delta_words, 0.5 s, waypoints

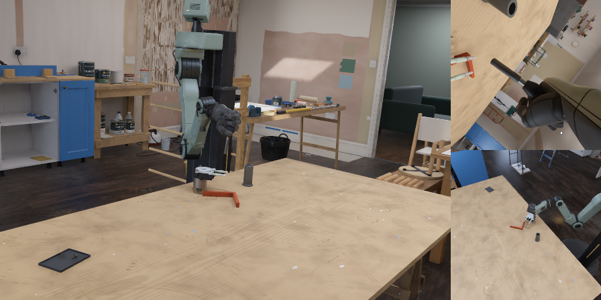R 26 341 1908, -12 8 -99, 99 13 -11, 0, tips 44 75 124, 26 47 79, 7 46 79, -13 43 73. Base. Camera 615, 1 22 98, 100 -7 0

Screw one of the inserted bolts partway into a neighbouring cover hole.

R left 101 down 25 near 52 tipaway 3 cw 28 tipleft 6t499503498i501509491m499511494r500507490
